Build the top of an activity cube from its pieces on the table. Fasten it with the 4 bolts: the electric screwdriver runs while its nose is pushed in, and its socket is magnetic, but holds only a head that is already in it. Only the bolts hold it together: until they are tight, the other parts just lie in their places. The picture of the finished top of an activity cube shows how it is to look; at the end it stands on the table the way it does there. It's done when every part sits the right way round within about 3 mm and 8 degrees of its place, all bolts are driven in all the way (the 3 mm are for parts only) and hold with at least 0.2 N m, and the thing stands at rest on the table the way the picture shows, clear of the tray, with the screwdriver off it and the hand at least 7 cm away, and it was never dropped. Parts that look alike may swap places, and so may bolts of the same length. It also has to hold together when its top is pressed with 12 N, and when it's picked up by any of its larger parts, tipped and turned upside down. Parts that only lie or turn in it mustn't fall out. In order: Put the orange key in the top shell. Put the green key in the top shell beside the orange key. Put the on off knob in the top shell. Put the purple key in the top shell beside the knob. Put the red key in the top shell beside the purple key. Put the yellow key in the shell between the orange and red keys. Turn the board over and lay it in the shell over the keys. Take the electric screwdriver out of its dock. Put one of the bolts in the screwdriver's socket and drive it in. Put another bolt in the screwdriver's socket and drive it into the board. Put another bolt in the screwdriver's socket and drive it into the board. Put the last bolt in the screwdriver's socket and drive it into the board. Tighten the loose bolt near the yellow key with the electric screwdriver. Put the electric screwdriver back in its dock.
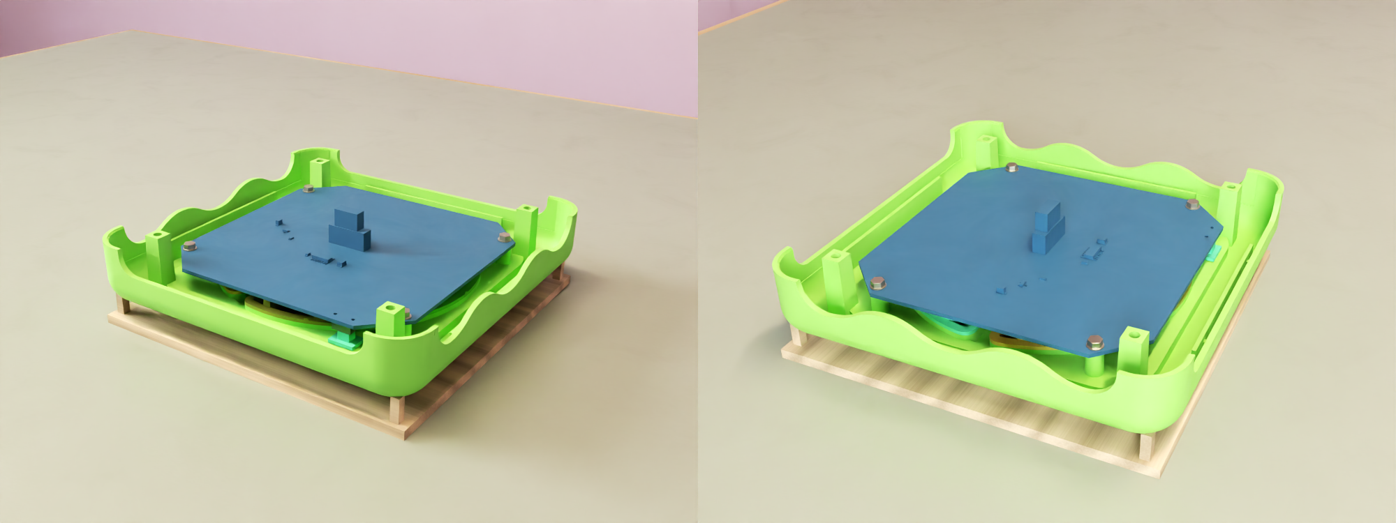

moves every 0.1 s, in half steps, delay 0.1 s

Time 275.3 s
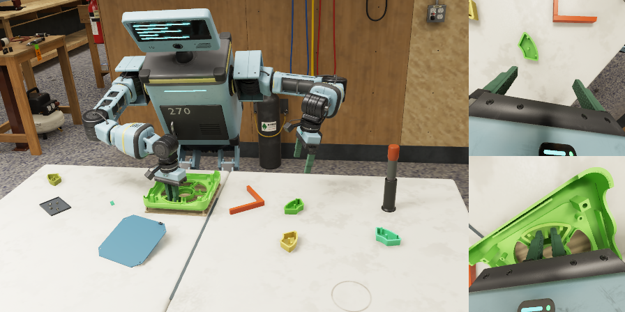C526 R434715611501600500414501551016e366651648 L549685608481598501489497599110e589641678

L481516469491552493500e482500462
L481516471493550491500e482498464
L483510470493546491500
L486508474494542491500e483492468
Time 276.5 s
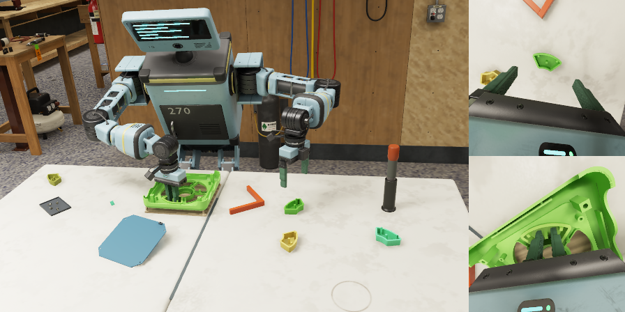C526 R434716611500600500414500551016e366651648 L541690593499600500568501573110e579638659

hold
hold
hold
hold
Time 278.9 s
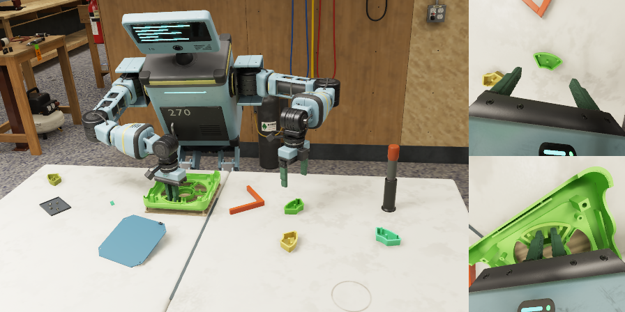C526 R434714611500600500414500551016e366651648 L541691592499600500570500572089e579637659

R475440506500502500500 L502552498500500500460
R449440508500504500500 L500558500498500500460
R425452514502506500503 L498556500498500500472
R406466519502508500500 L498546502
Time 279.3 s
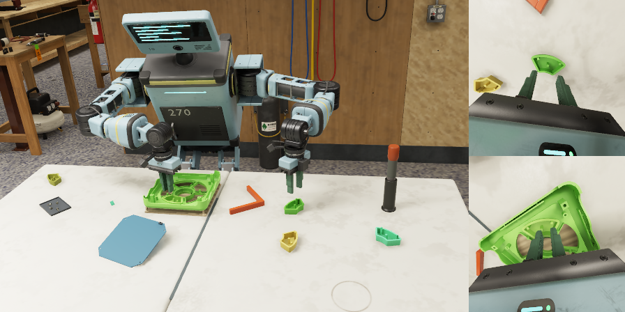C526 R428702612501600500414500552016e360645649 L541701592499600500570500572031e579640659

R395478525500508500497 L500538502
R392486523500508500500e411484553 L500526502
R394492521500508500500 L500518500
R396502521500508500500
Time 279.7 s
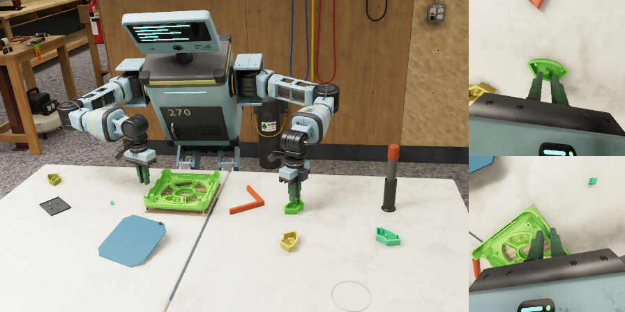C526 R406697617501600500418501557014e340642658 L541709592499600500570501572018e579643659

R398514522502508502500
R408524519500506502500
R422536516500506500500
R445548513
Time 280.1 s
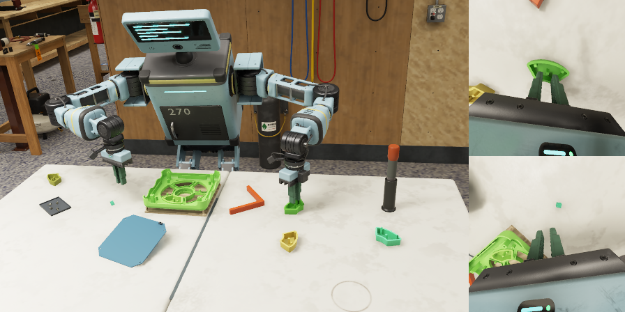C526 R385699621501600500421501561014e326642671 L541710592499600500570501572018e579643658

R467550509500502500500 L500500500
R486542504
R496528501
R502514498
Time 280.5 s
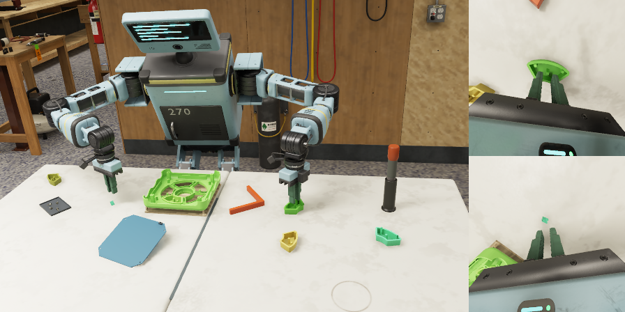C526 R376709623501600500422501563014e321646677 L541710592499600499570501572018e579643659

hold
hold
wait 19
L500506502
L501520504500500498500
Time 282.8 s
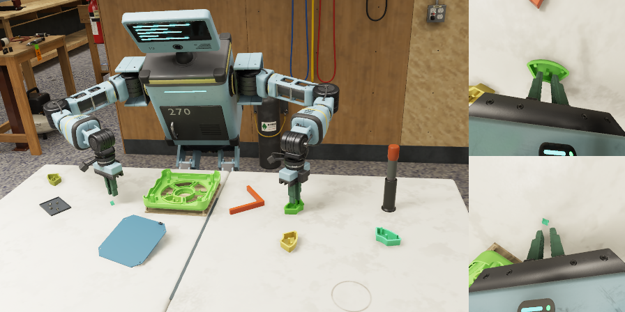C526 R377710623501600500422501563014e321647677 L541710592499600500570501572018e579643659

L503532504
L502534502
L502526500500502500500
L500514500
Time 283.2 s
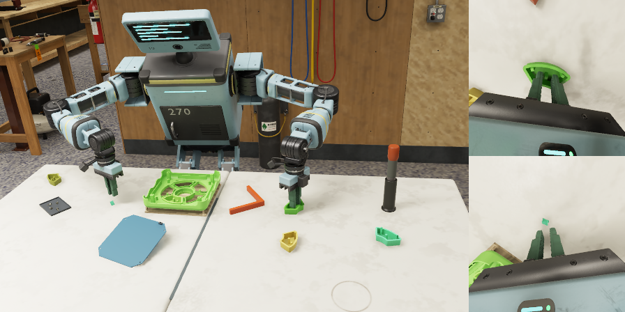C526 R377710623501600500422501563014e321647677 L541716593500600499570500572018e578645658

hold
hold
L500500500500500500482
hold
hold
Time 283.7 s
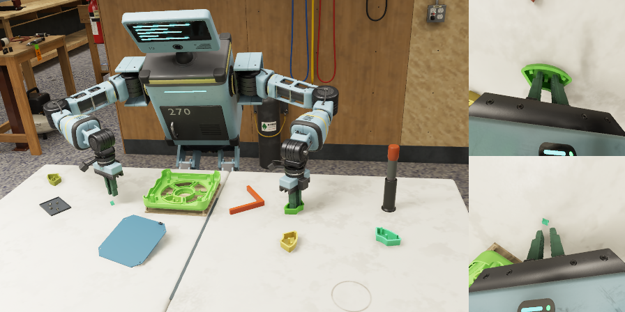C526 R377710623501600500422501563014e321647677 L541718593500600500570500571017e578645658

hold
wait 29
L500490500
L500476500
L496460501
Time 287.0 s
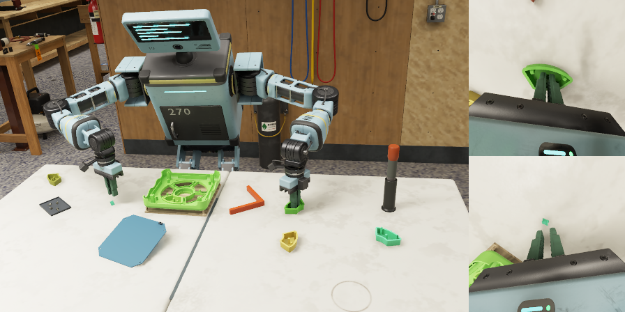C526 R377711623501600500422501563014e321647677 L541717593500600500570500571005e578645658

L488450504500498500500
L467446507500494500500
L442450515500492500500e492484485
Re500492498 L421460523500490500500
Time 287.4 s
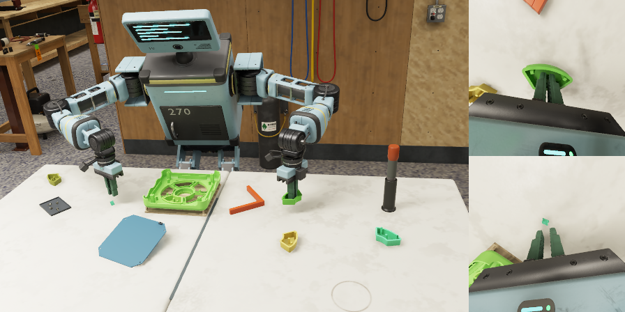C526 R377710623501600500422501563014e321647677 L538707593500600499569500573005e579643659

L409468529502488500500
L405476529502486500500
L406482531502486500500
L405484529500488500500
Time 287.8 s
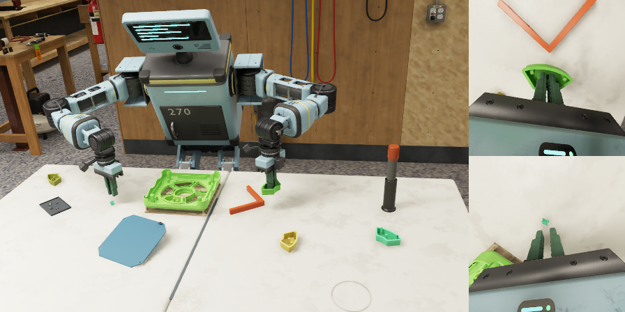C526 R377710623501600500422501563014e321646677 L519700599501600500562500578005e574641653

L407486529500488502500
L405488529500486502500e455496457
L403490529500486500500
L402488532500486500500
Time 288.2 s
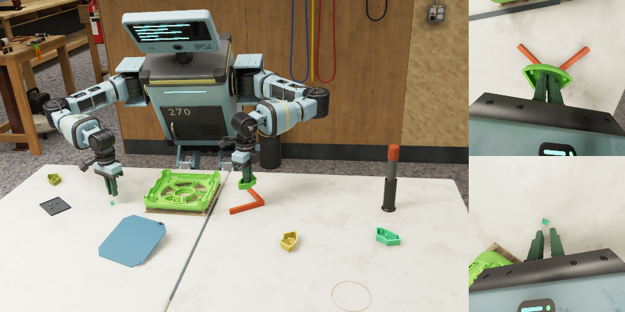C526 R377711623501600500422501563014e321646677 L499697605500600500554500584005e566641644

L402488532500486502500
L401492530502486502500
L401494528502486500500e421498460
L401494528500486500500
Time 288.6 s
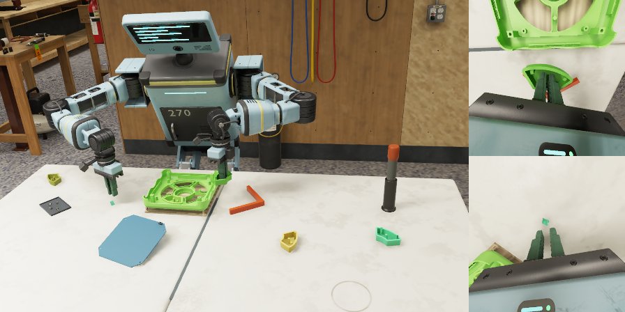C526 R377710623501600500422501563014e321647677 L478694612500600500545500589005e552642634

L403496529500488500500
L404500531500488500500
L401500528500486502500e409500476
L399506528500486502500
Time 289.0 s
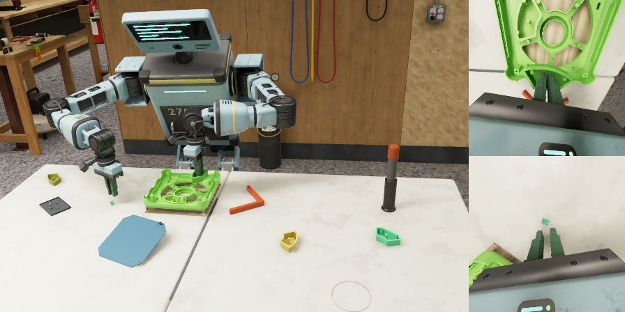C526 R377711623501600500422501563014e321646677 L457694618501600500536499593005e533642627

L400510532500486500500
L408516531500488500500
L421526527500490500500
L444536519498492502500
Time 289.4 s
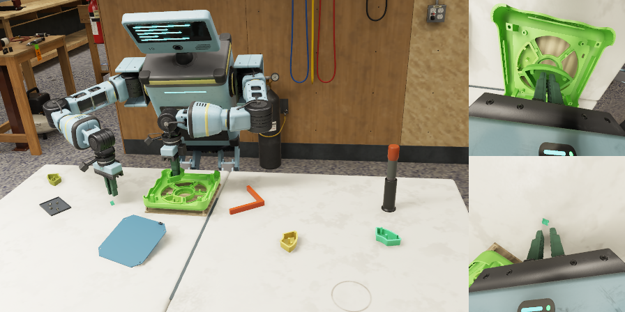C526 R376710623501600500422501563014e321646677 L435696625501600501526499597005e512643624

L467544511498494502500
L485542504
L494534503e492512503
L498520502
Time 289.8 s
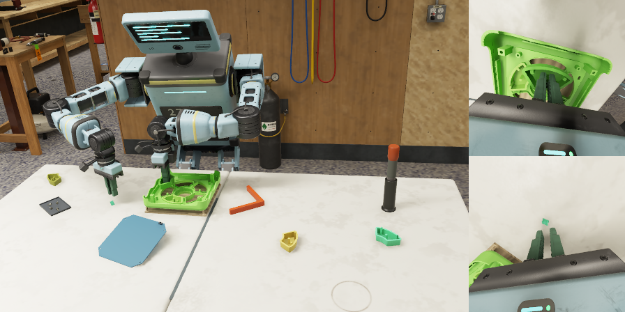C526 R377710623501600500422501563014e321646677 L427704628500600500522499598005e504648625

hold
L500502500
hold
hold
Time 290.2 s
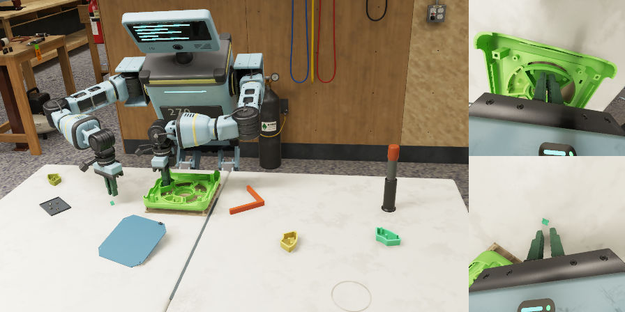C526 R377711623501600500422501563014e321646677 L427707628500600500522500598005e504649626

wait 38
L500502500
L500504500500500498500
L500508500
L502508500
L502508500500500498500
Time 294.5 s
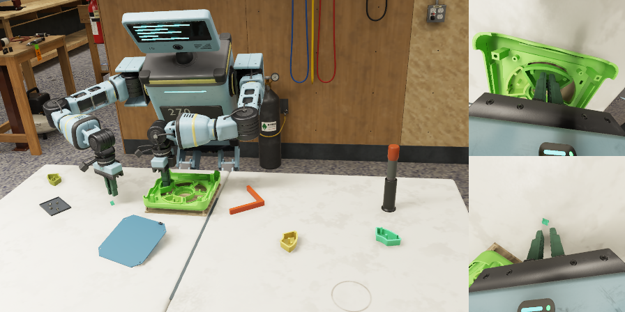C526 R377710623501600500422501563014e321646677 L427708628501600500522500598005e503649626

L502510500
L500510500
L500510500
L500510500
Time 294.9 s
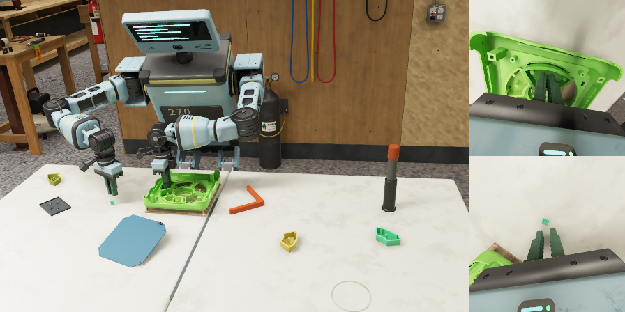C526 R377710623501600500422501563014e321646677 L427710628502600500522500598005e503650626

L500512500
L500512500
L500510500
L500510500
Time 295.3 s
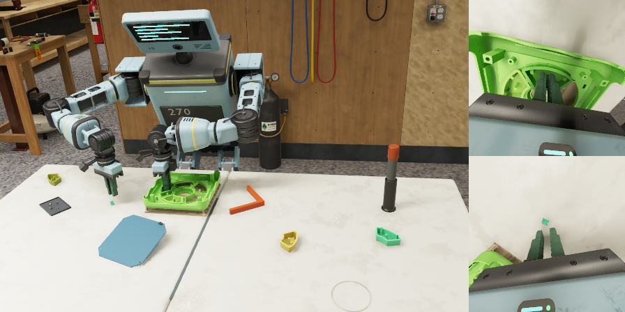C526 R377710623501600500422501563014e321646677 L427712628502600500522499598005e503652626

L500510500
L500510500
L498508500
L498506500
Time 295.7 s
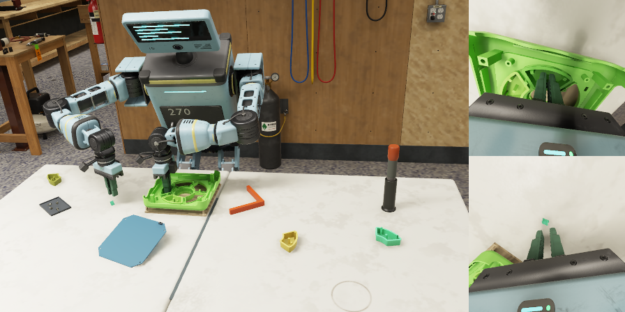C526 R377710623501600500422501563014e321646677 L427715628502600500522500598005e503653627

L500504500
hold
hold
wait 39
L500502500500500500515
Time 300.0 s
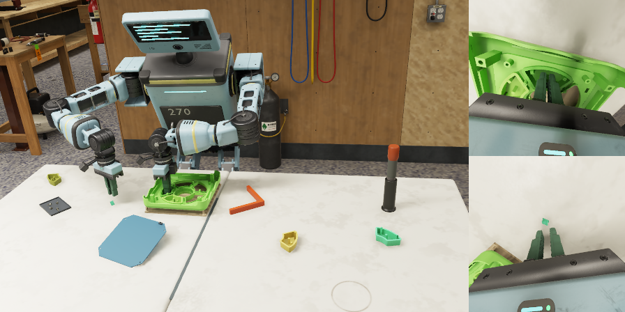C526 R377710623501600500422501563014e321646677 L427715628502600500522500598005e503653627

L500502500500500500511
hold
hold
hold
